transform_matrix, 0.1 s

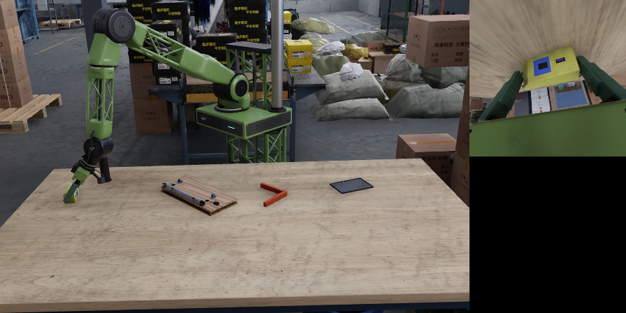R 892 -48 23, 42 -39 -82, 67 74 0, 104. Base. Camera 1541 1710 845, -61 -70 -37, -74 67 -3
matrix: -0.611 0.669 0.424 0.892 0.546 0.744 -0.387 -0.048 -0.574 -0.005 -0.819 0.023; gripper: 0.104
base: 0.000 0.000 0.000

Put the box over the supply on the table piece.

stay
